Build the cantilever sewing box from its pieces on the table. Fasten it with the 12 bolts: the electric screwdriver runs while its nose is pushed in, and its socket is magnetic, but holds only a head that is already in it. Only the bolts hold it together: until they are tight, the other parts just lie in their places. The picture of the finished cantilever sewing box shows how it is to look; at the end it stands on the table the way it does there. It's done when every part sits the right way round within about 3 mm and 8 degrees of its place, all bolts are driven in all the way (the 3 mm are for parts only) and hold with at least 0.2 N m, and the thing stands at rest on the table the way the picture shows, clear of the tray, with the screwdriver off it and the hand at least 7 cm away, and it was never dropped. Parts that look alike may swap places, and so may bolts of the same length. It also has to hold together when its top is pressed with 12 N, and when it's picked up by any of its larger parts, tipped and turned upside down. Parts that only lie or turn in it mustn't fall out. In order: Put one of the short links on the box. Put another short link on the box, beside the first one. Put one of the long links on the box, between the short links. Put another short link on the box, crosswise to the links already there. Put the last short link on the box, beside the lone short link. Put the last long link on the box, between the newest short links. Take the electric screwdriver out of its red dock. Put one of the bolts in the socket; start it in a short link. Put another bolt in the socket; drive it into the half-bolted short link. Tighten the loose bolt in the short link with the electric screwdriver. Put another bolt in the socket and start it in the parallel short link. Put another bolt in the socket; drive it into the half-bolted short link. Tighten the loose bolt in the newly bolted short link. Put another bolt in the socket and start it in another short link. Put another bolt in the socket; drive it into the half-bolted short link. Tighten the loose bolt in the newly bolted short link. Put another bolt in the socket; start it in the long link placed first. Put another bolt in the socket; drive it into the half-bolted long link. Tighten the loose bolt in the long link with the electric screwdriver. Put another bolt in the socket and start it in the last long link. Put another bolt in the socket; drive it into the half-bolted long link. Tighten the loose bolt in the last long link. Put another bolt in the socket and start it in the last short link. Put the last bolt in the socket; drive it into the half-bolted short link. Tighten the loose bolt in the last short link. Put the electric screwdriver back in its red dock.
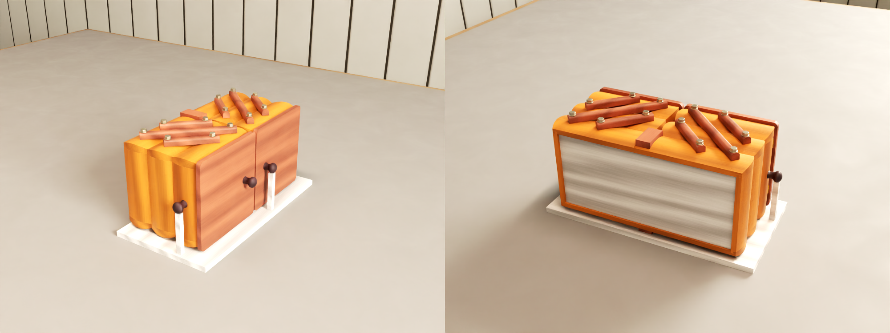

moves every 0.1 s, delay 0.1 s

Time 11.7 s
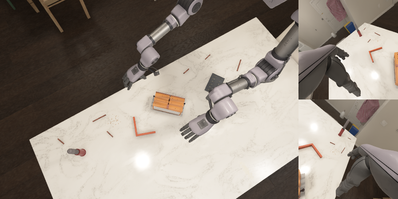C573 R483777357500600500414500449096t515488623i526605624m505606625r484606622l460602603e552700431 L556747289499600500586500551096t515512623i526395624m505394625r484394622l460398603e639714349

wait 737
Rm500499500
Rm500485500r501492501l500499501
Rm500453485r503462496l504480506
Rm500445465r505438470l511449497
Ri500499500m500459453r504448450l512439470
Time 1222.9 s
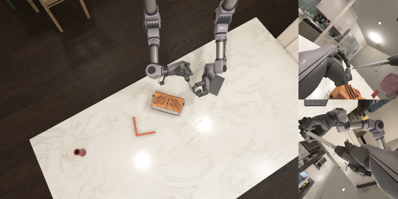C573 R561750355572467439567513573000t564597578i520532576m505529563r490528559l473540571e507752444 L570791346410504456458524588000t515462608i521446609m505456570r489459562l473462555e612752454

R498501498502501501500 L510499500504508496500t500503500i500497500m500500504l500500503
R494504495504503503500 L506496497506511494500t500501500i500499500l500500502
R486510489508505506500 L504495495506511493500t500503500i500497500r500500501
R479516483513508509500 L502496494505510493500r500500501l500500501
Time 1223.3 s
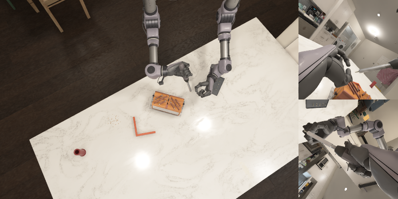C573 R558752353571473435570512571000t564597578i520532576m505529563r490528559l473540571e505753444 L573790346406514469472520594000t515464608i522444609m505456574r489460565l473462559e616752454

R473520478517511512500 L501497496504507495500
R470521476519513514500 L499499498502503498500m500500501
R470521476520514515500
R472522476519513514500
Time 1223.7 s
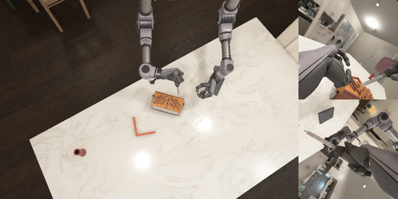C573 R546762343561504421579509561000t564597578i520532576m505529563r490528559l473540571e494753443 L573790345405519476479518596001t515465608i522442610m505456574r489460566l473462559e616752453

R477521479516511512500
R483518485512508508500
R490513491508505505500
R495508497
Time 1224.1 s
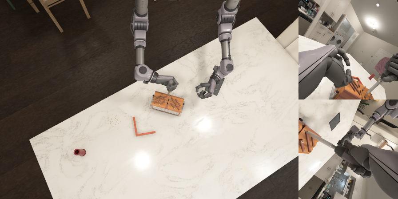C573 R538770336550524417584509553000t564597578i520532576m505529563r490528559l473540571e489752440 L573790345405519476479518596001t515465608i522442610m505456574r489460566l473462559e616752453

R499504499501501501500
R500502500
hold
hold
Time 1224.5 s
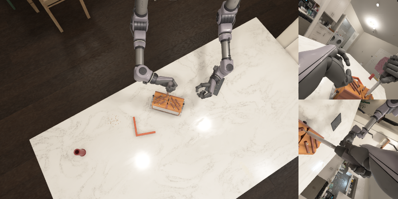C573 R538772336548526416585509552000t564597578i520532576m505529563r490528559l473540571e488752440 L573790345405519476479518596001t515465608i522442610m505456574r489460566l473462559e615752453

hold
hold
hold
hold
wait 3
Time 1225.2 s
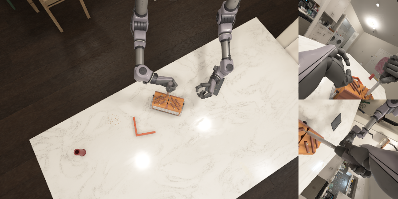C573 R538772336548526416585509552000t564597578i520532576m505529563r490528559l473540571e488752440 L573790345405519476479518596001t515465608i522442610m505456574r489460566l473462559e615752453

hold
hold
hold
hold
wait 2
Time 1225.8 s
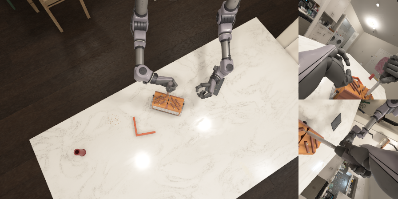C573 R538772336548526416585509552000t564597578i520532576m505529563r490528559l473540571e488752440 L573790345405519476479518596001t515465608i522442610m505456574r489460566l473462559e615752453

hold
hold
hold
hold
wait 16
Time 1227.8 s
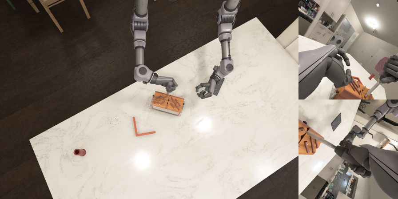C573 R538772336548526416585509552000t564597578i520532576m505529563r490528559l473540571e488752440 L573790345405519476479518596001t515465608i522442610m505456574r489460566l473462559e615752453

hold
hold
hold
hold
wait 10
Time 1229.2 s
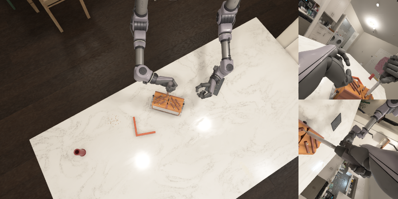C573 R538772336548526416585509552000t564597578i520532576m505529563r490528559l473540571e488752440 L573790345405519476479518596001t515465608i522442610m505456574r489460566l473462559e615752453

hold
hold
hold
hold
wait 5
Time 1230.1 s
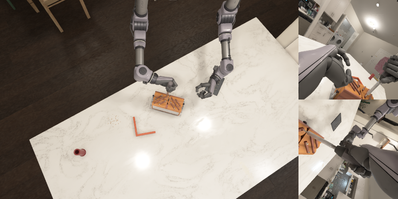C573 R538772336548526416585509552000t564597578i520532576m505529563r490528559l473540571e488752440 L573790345405519476479518596001t515465608i522442610m505456574r489460566l473462559e615752453

hold
hold
hold
hold
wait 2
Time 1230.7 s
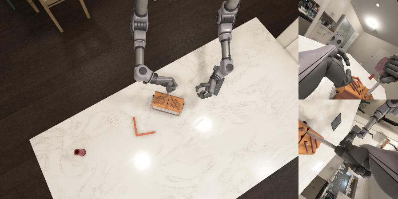C573 R538772336548526416585509552000t564597578i520532576m505529563r490528559l473540571e488752440 L573790345405519476479518596001t515465608i522442610m505456574r489460566l473462559e615752453

hold
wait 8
R499499500
hold
R498499500
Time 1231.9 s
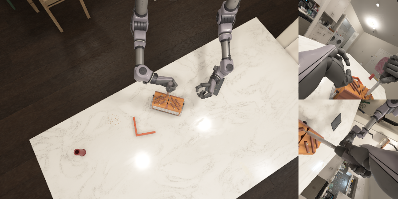C573 R537772336548526416585509552000t564597578i520532576m505529563r490528559l473540571e488752440 L573790345405519476479518596001t515465608i522442610m505456574r489460566l473462559e615752453

R498499499
R498500499
hold
hold
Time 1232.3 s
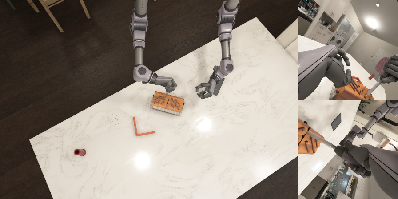C573 R537772335549526416585509552000t564597578i520532576m505529563r490528559l473540571e488752440 L573790345405519476479518596001t515465608i522442610m505456574r489460566l473462559e615752453

R500499500
hold
hold
hold
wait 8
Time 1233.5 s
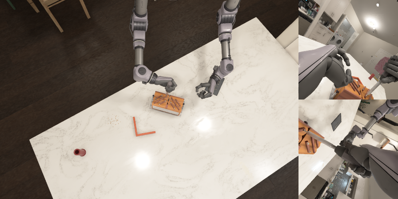C573 R537772335548526416585509552000t564597578i520532576m505529563r490528559l473540571e488752440 L573790345405519476479518596001t515465608i522442610m505456574r489460566l473462559e615752453

hold
hold
hold
hold
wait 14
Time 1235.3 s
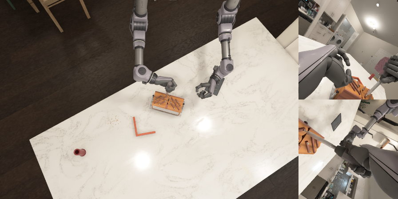C573 R537772335548526416585509552000t564597578i520532576m505529563r490528559l473540571e488752440 L573790345405519476479518596001t515465608i522442610m505456574r489460566l473462559e615752453

hold
hold
hold
hold
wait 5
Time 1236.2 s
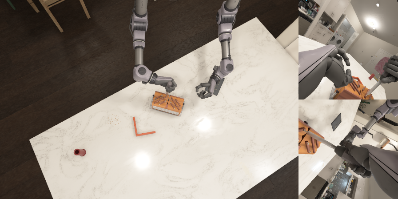C573 R537772335548526416585509552000t564597578i520532576m505529563r490528559l473540571e488752440 L573790345405519476479518596001t515465608i522442610m505456574r489460566l473462559e615752453

hold
hold
hold
hold
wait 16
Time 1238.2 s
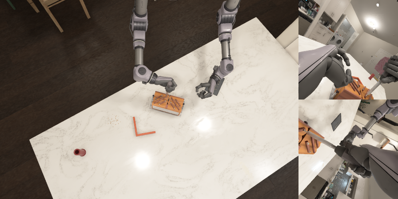C573 R537772335548526416585509552000t564597578i520532576m505529563r490528559l473540571e488752440 L573790345405519476479518596001t515465608i522442610m505456574r489460566l473462559e615752453

hold
hold
hold
hold
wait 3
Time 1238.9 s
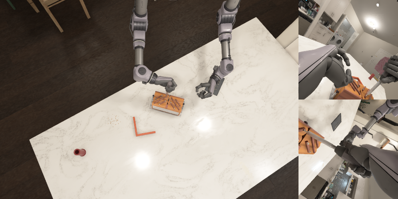C573 R537772335548526416585509552000t564597578i520532576m505529563r490528559l473540571e488752440 L573790345405519476479518596001t515465608i522442610m505456574r489460566l473462559e615752453

hold
R500500500
R499503499
R499505499
R500503499
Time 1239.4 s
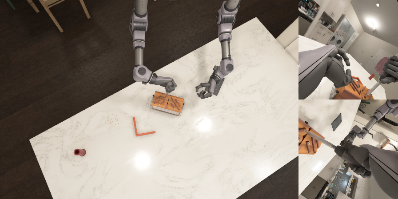C573 R536773335549526416585509552000t564597578i520532576m505529563r490528559l473540571e488752439 L573790345405519476479518596001t515465608i522442610m505456574r489460566l473462559e615752453

R501500499
R501498498
hold
R500499500
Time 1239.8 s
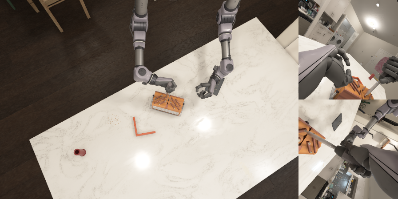C573 R537773335549526416585509552000t564597578i520532576m505529563r490528559l473540571e488752439 L573790345405519476479518596001t515465608i522442610m505456574r489460566l473462559e615752453

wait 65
R500501500
R500505500
R500507500
hold
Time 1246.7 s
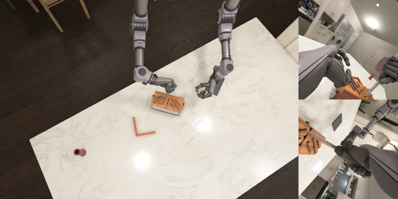C573 R537774335549526416585509552000t564597578i520532576m505529563r490528559l473540571e488752439 L573790345405519476479518596001t515465608i522442610m505456574r489460566l473462559e615752453

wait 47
Rl500500498
hold
hold
hold
hold
hold
hold
hold
hold
hold
hold
hold
hold
hold
hold
hold
hold
hold
hold
hold
hold
hold
hold
hold
hold
hold
hold
R499502500
R499503500
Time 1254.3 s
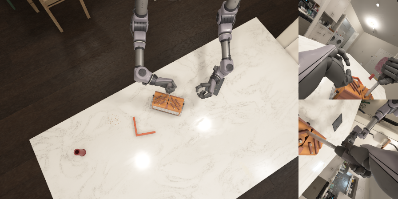C573 R537775335548526417585508552000t564597578i520532576m505529563r490528559l473539571e488752439 L573790345405519476479518596001t515465608i522442610m505456574r489460566l473462559e615752453

hold
R500503500
hold
R500503501
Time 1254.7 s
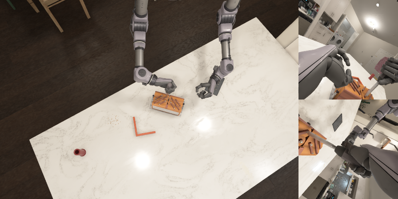C573 R537775335548527417585508552000t564597578i520532576m505529563r490528559l473539571e488752439 L573790345405519476479518596001t515465608i522442610m505456574r489460566l473462559e615752453

R499502501
hold
R500503501
hold
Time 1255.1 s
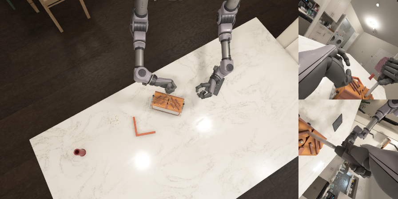C573 R537775335548527417585508552000t564597578i520532576m505529563r490528559l473539571e488752439 L573790345405519476479518596001t515465608i522442610m505456574r489460566l473462559e616752453

hold
R500503501
hold
hold
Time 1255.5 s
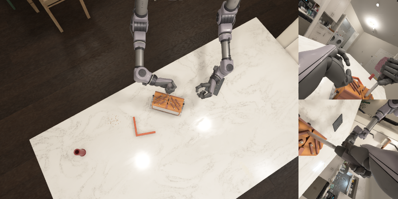C573 R537776335548527417585508552000t564597578i520532576m505529563r490528559l473539571e488752439 L573790345405519476479518596001t515465608i522442610m505456574r489460566l473462559e616752453

hold
hold
hold
hold
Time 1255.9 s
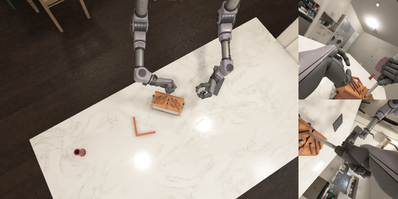C573 R537776335548527417585508552000t564597578i520532576m505529563r490528559l473539571e489752439 L573790345405519476479518596001t515465608i522442610m505456574r489460566l473462559e615752453

hold
hold
hold
hold
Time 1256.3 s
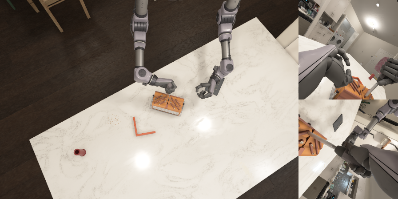C573 R537776335548527417585508552000t564597578i520532576m505529563r490528559l473539571e488752439 L573790345405519476479518596001t515465608i522442610m505456574r489460566l473462559e615752453

R499502501
hold
hold
hold
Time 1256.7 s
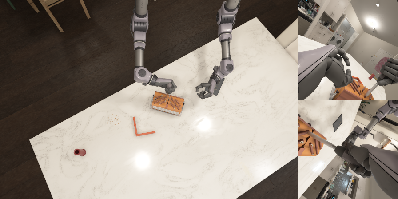C573 R537776335548527417585508552000t564597578i520532576m505529563r490528559l473539571e488752439 L573790345405519476479518596001t515465608i522442610m505456574r489460566l473462559e615752453

hold
hold
hold
R500502501
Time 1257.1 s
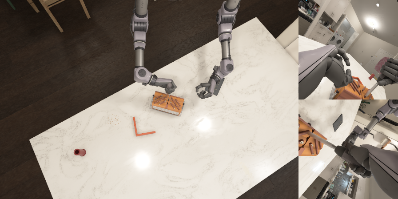C573 R537776335548527417585508552000t564597578i520532576m505529563r490528559l473539571e488752439 L573790345405519476479518596001t515465608i522442610m505456574r489460566l473462559e615752453

hold
hold
hold
hold
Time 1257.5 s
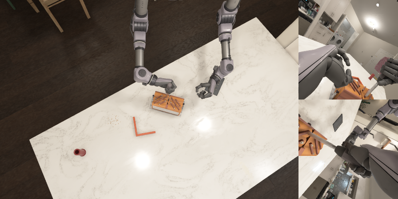C573 R537776335548527417585508552000t564597578i520532576m505529563r490528559l473539571e488752439 L573790345405519476479518596001t515465608i522442610m505456574r489460566l473462559e615752453

hold
hold
hold
hold
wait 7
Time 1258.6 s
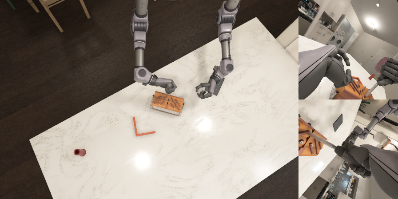C573 R537776335548527417585508552000t564597578i520532576m505529563r490528559l473539571e489752439 L573790345405519476479518596001t515465608i522442610m505456574r489460566l473462559e615752453

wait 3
R500502501500498500500
R500501501500496500500
R500492501500496500500
R501481502
R501479501
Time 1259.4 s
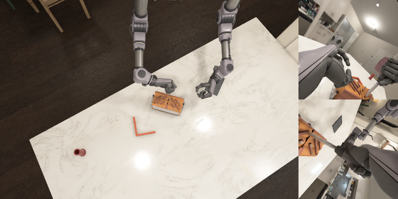C573 R537775335552527419583508555000t564597578i520532576m505529563r490528559l473539571e488752437 L573790345405519476479518596001t515465608i522442610m505456574r489460566l473462559e615752453

R501488500
hold
hold
hold
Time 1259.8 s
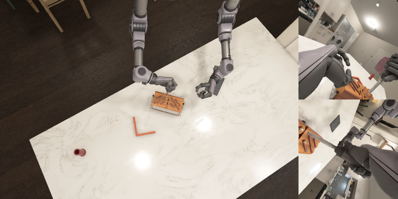C573 R537770335552526419583508556000t564597578i520532576m505529563r490528559l473539571e487752437 L573790345405519476479518596001t515465608i522442610m505456574r489460566l473462559e616752453

L500500500
hold
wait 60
R500498502499499500500 L502501501498502497500
R501496503499499499500 L504502502496504493500
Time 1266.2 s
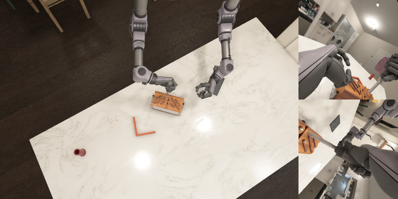C573 R537769336552526419582509556000t564597578i520532576m505529563r490528559l473539571e487752438 L573790346405520476480519596001t515465608i522442610m505456574r489460566l473462559e616752453

R501493506498498497500 L508505503493507487500
R501490507497497495500 L510507504491509482500
R501488509496497494500 L511507504489512478500
R501487509496497493500 L511507504489514477500
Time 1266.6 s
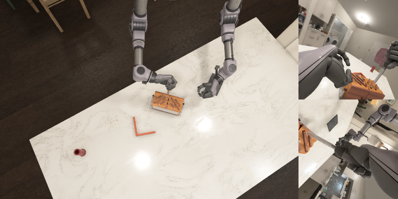C573 R538765339557518420581506559000t564597578i520532576m505529563r490528559l473539571e487752440 L577794348410540484499534594001t515465608i522442610m505456574r489460566l473462559e620752451

R502487509495496493500 L511508505488515477500
R502487509495496494500 L512510506487515477500
R502487509495496494500 L512510506487516478500
R502487509495496493500 L512509506488517478500
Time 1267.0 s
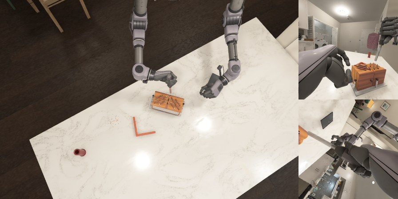C573 R539760343562507422578503563000t564597578i520532576m505529563r490528559l473539571e487752442 L582799351425565493532546583001t515465608i522442610m505456574r489460566l473462559e624752448

R502487508495496493500 L511509506488518479500
R502487508495496494500 L511510506489519480500
R503487508495496494500 L512511507489521481500
R504488508495496493500 L512510507489521482500
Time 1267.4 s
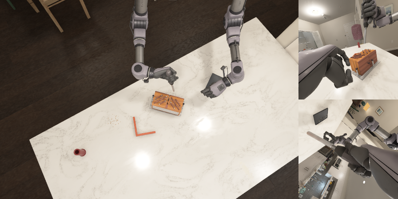C573 R540754346567495426574500567000t564597578i520532576m505529563r490528559l473539571e488752443 L588804354445584498565544562001t515465608i522442610m505456574r489460566l473462559e625752444

R504488509495496493500 L512511507489522482500
R503488509495496494500 L511512507489523483500
R502487508495496494500 L510513507490524484500
R502487508495496494500 L511513507491524485500
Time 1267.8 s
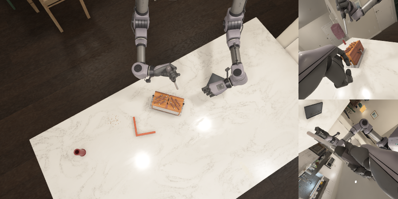C573 R542749350569484430571499570000t564597578i520532576m505529563r490528559l473539571e490753444 L593809356464593497588534534001t515465608i522442610m505456574r489460566l473462559e624752440

R502487509495496493500 L512512507492525486500
R502488509495496493500 L513513507492526487500
R503489509495496494500 L513513507493526488500
R503489510495496494500 L512513508495527489500
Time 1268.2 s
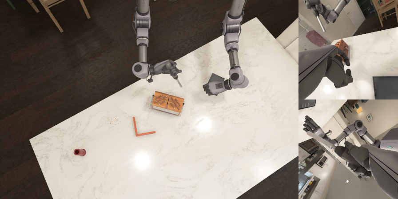C573 R543744354571472435567498574000t564597578i520532576m505529563r490528559l473539571e492753444 L599815359482598495598518496001t515465608i522442610m505456574r489460566l473462559e621752434

R502488510495496493500 L512512509496528490500
R502488509495496493500 L513513508496529491500
R503488508495496494500 L514513508497529492500
R503489507496496495500 L515514507499530493500
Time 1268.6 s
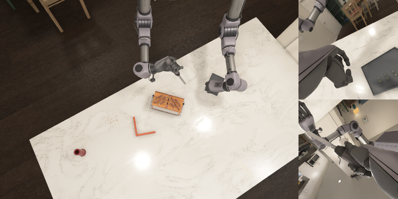C573 R544738358571461442562497578000t564597578i520532576m505529563r490528559l473539571e495753445 L605820363493599493590503456001t515465608i522442610m505456574r489460566l473462559e616751428

R502491504497497497500 L515514506500529494500
R502494502498498498500 L515515506501530495500
L514515507503529496500
R501499500 L514516508504527497500
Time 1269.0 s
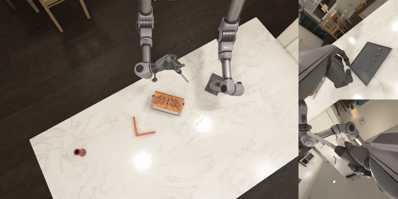C573 R545735360571455446559497581000t564597578i520532576m505529563r490528559l473539571e497753444 L613827366497600495560498420001t515465608i522442610m505456574r489460566l473462559e610748417

L512516507503523497500
L509516505502517498500
L505512503502510499500
L502508501501505499500
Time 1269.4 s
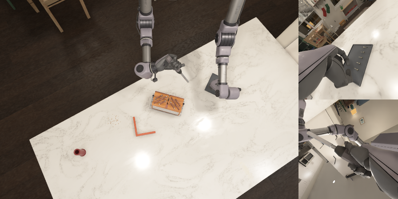C573 R545735360571455446559497581000t564597578i520532576m505529563r490528559l473539571e497753444 L617833368499600500538500407001t515465608i522442610m505456574r489460566l473462559e608746412

L501504500
hold
L500500500
hold
hold
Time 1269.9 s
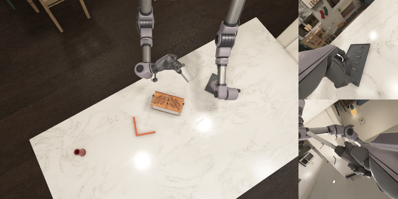C573 R545735360571455446559497581000t564597578i520532576m505529563r490528559l473539571e497753444 L617834369500600500536500407001t515465608i522442610m505456574r489460566l473462559e608746410

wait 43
L501503501
L504509502500502500500
L505513503
L504511501
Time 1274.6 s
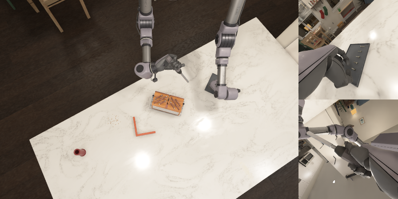C573 R545735360571455446559497581000t564597578i520532576m505529563r490528559l473539571e497753444 L618837369500600500534500406001t515465608i522442610m505456574r489460566l473462559e608745408

L502509500
L501507499
L500505499
L500503500
